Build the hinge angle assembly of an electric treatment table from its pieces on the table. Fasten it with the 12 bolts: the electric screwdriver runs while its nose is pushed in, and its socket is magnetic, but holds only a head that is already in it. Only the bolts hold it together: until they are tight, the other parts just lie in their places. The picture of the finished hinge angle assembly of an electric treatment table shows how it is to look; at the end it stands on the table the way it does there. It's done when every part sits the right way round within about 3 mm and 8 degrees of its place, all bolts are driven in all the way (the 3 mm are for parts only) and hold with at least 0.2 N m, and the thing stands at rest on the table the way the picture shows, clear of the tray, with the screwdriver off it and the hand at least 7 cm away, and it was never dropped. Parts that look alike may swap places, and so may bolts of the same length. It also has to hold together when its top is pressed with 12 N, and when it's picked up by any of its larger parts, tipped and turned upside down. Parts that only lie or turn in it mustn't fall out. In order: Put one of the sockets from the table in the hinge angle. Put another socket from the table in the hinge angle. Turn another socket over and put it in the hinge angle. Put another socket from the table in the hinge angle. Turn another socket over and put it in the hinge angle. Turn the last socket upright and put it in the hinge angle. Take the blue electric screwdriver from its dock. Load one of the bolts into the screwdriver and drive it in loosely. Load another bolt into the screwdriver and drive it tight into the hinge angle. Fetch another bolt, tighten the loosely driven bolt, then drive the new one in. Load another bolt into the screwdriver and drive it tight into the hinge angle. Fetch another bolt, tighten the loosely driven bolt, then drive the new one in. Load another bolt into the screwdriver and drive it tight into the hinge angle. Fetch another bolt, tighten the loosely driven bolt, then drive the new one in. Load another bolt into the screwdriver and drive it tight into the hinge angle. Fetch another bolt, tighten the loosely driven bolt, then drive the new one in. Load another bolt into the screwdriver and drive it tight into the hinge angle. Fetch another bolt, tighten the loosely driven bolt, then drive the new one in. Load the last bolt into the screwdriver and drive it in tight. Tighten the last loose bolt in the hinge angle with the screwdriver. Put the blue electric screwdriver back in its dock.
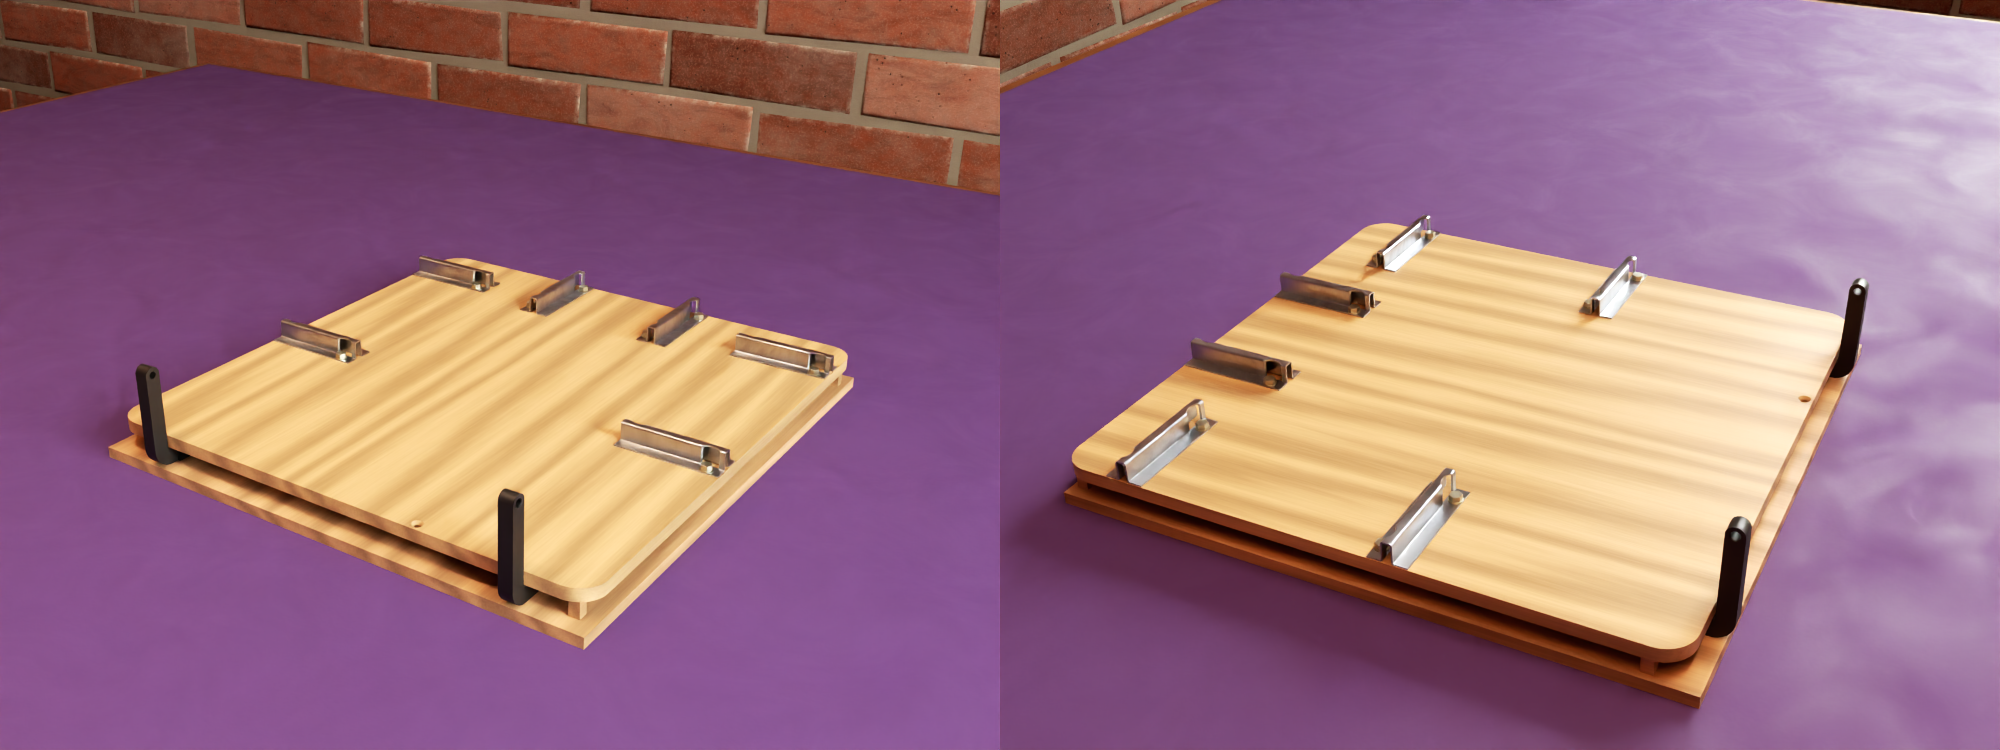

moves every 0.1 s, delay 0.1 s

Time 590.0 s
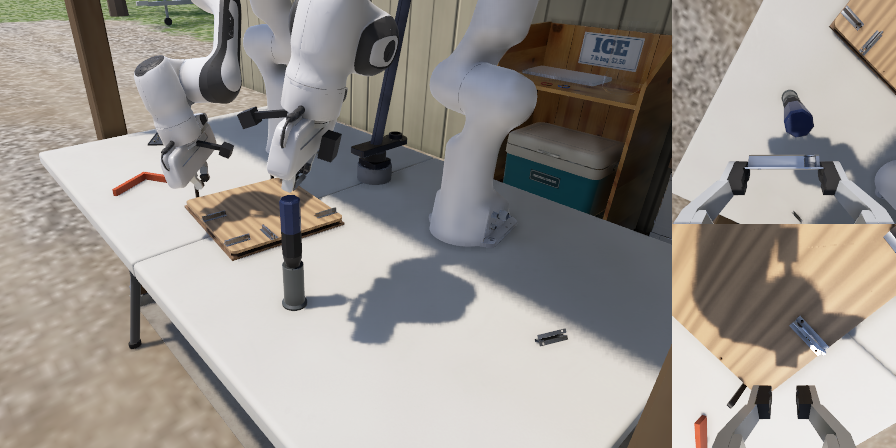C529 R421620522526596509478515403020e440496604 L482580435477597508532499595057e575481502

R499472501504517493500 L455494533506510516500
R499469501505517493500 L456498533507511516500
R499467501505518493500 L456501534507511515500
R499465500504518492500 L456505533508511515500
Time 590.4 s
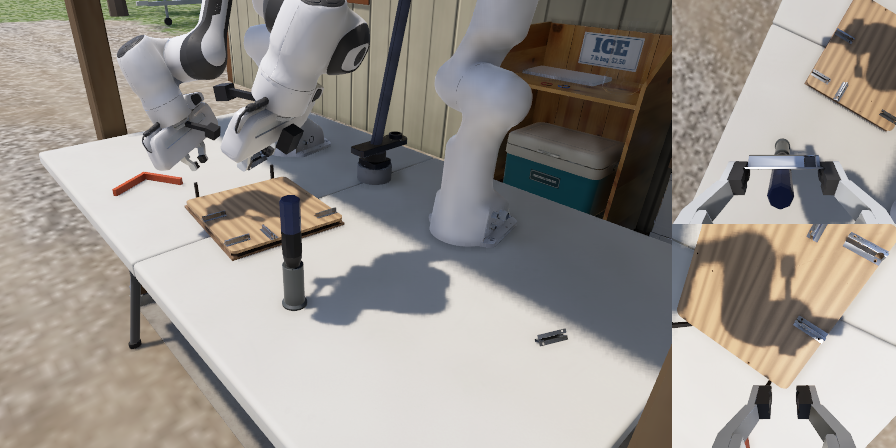C529 R421608523537593507456524413020e441493609 L464578449459589522546500589057e572481501

R499464499504517492500 L456506533509511515500
R500465499504516492500 L456508533510510514500
R500468499504517491500 L456510533510510514500
R499471498504517491500 L457513534510511513500
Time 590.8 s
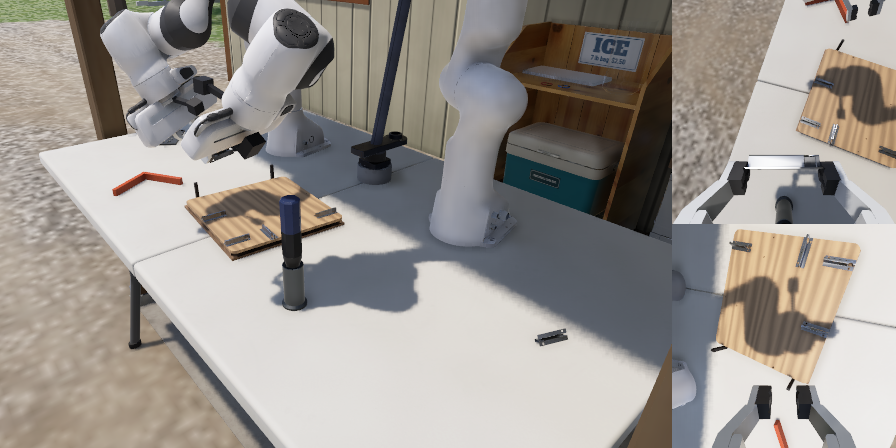C529 R421594523548588501439534428020e443489615 L446580464448575540559499580057e560483499

R498473497504517491500 L458514533511510513500
R499476496504516491500 L458515532511510512500
R498480496504517490500 L459515529511510511500
R498483495503516490500 L465514525510508510500
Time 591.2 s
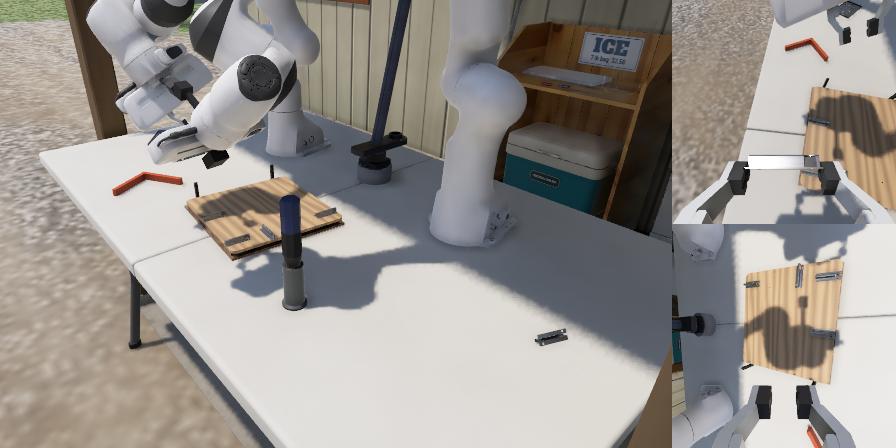C529 R420582521559580492428548450020e444487619 L427586479444557560573499569057e540489497

R498486494503516490500 L472512521508506508500
R498490493503516489500 L480509514506504506500e478513499
R497493493503516489500 L487506508504503504500
R497496493503516489500 L494503503
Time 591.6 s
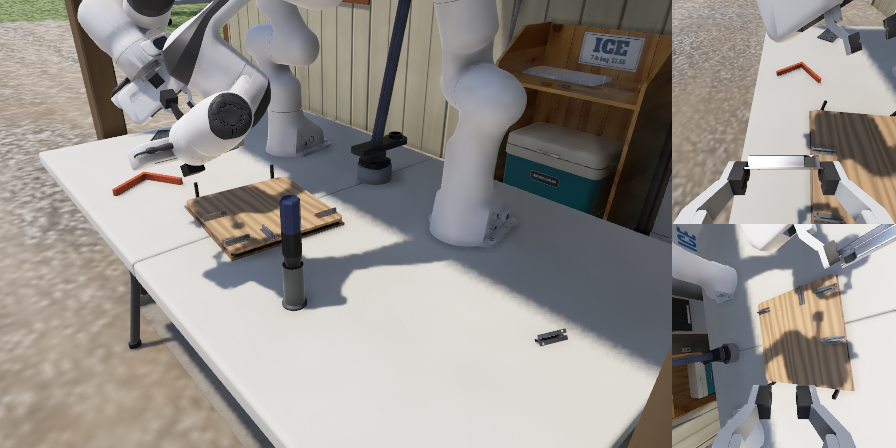C529 R419578519567572482426559468020e443487620 L418590486444547568577500563057e532494496

R497498492503515488500
R496501491502515488500
R495501491502515488500
R495501491501515488500
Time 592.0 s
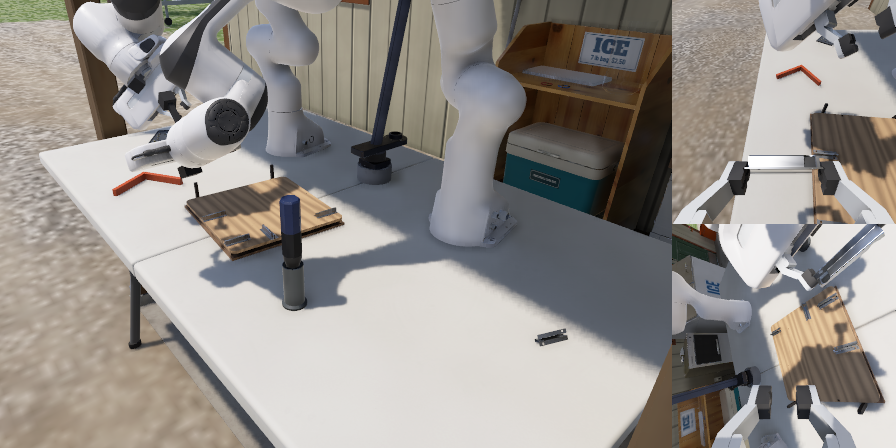C529 R418577515572562469432572486020e441488619 L418590486444546569578500563057e530495496

R494503491501515487500
R493504490500515487500 L499500500
R492504490500514487500
R491505490500514486500 L500500500
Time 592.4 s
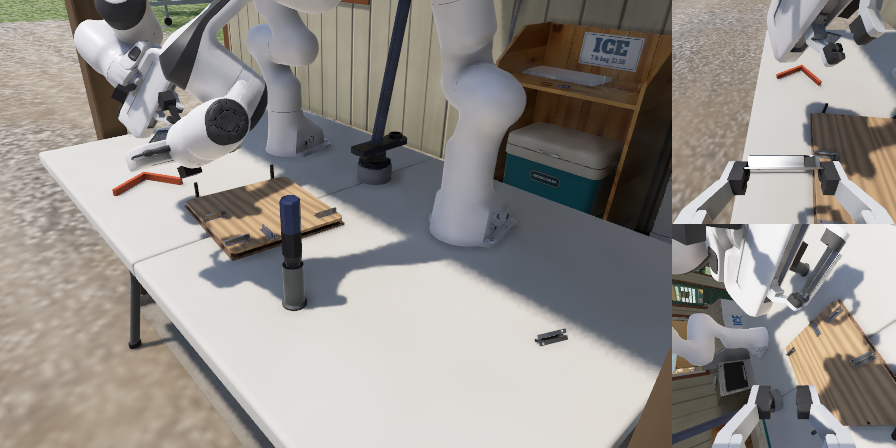C529 R415578511574549454446584501020e438489618 L417590486444546569578500563057e530495496

R490506489500514486500
R489509489499513486500
R487510489499513485500
R486511489499513485500
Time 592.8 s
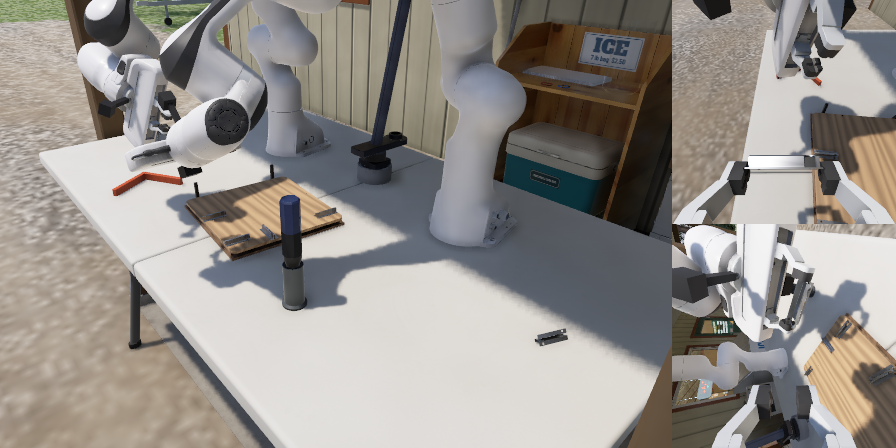C529 R411581507572533440465593509020e434492615 L417590486444546569578500563057e530495496

R487511488498513486500 L500500500501500500500
R489511488497512487500
R492510488497511488500
R502507484498507493500
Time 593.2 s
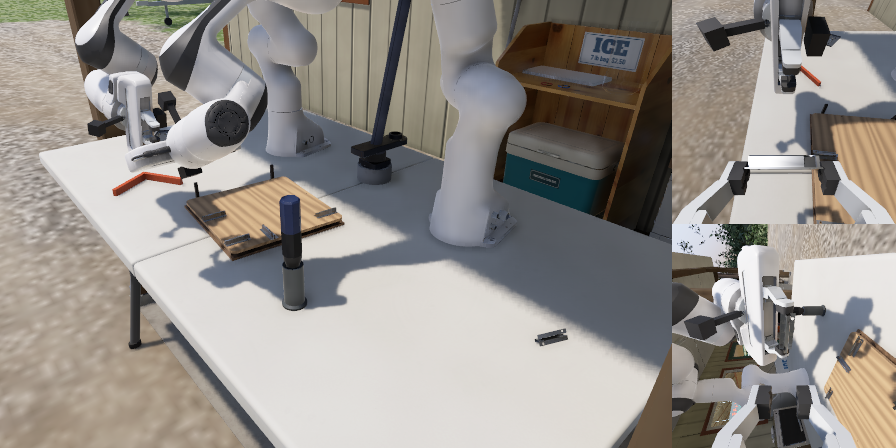C529 R405586502566517427487598511020e428496611 L417590486444545569578499563057e530495496

R513505480
R515503482500501500500
R510502488
R505501494
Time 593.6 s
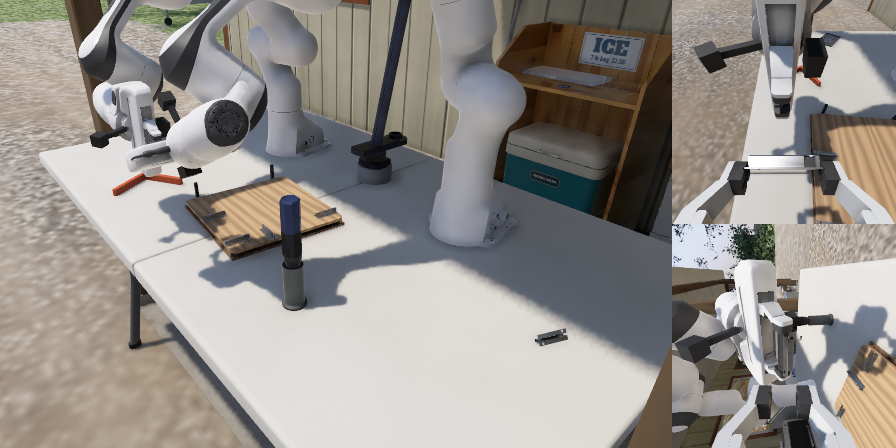C529 R409588495563514423492599511020e427499607 L417590486444545569578499563057e530495496

L500500500
hold
hold
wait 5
R503501497
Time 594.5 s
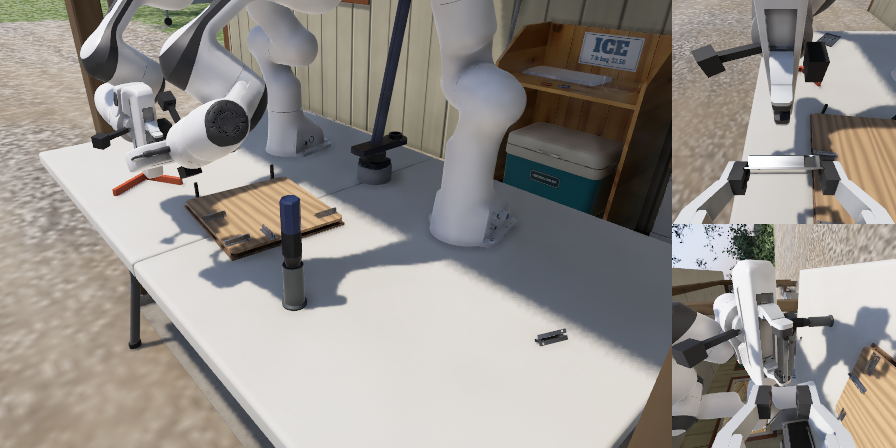C529 R410588494563514423491599511020e428499606 L417590486444545569578499563057e530495496

R507503492
R512504487
R515505484
R514504485
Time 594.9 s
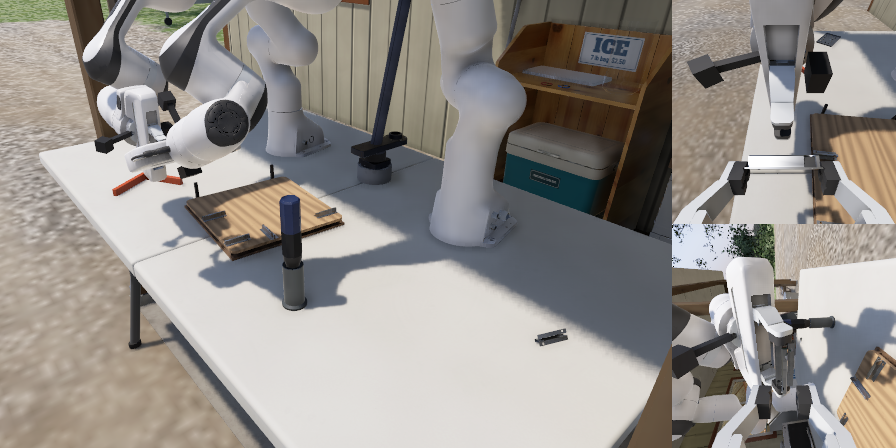C529 R414589490563514423491599511020e428500605 L417590486444545569578499563057e530495496

R511503488
R505500493
hold
R500500500
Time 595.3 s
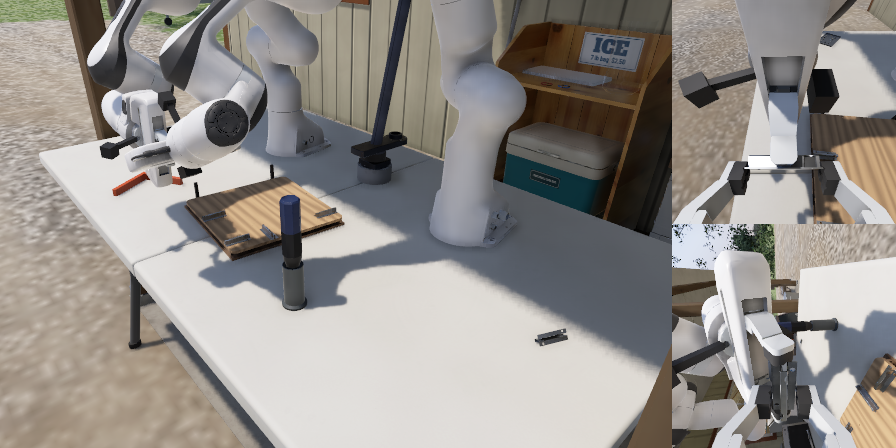C529 R417590486563514423491599511020e428502602 L417590486444545569578499563057e530495496

R500500500500500500480
R500500500
hold
hold
hold
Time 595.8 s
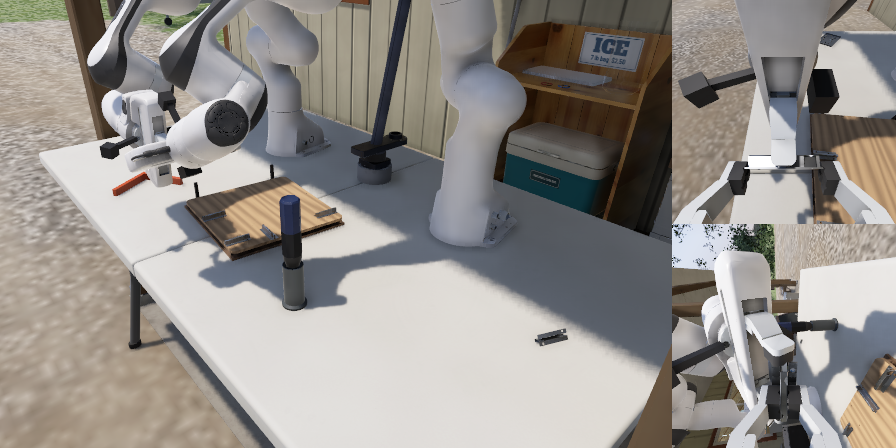C529 R417590486563514423491599511005e428502602 L417590486444545569578499563057e530495496

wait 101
L500500500500500500517
hold
hold
hold
hold
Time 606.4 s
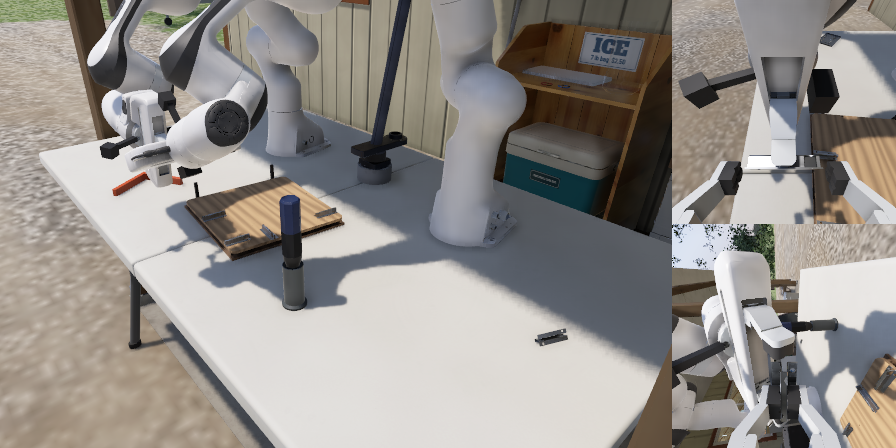C529 R417590486563514423491599511005e428502602 L417590486444545569578500563074e530495496

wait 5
R499500501 L501498499
R495499506 L503494496
R493497511502500501500 L507487491
R497495518505501504500 L512481486499500499500
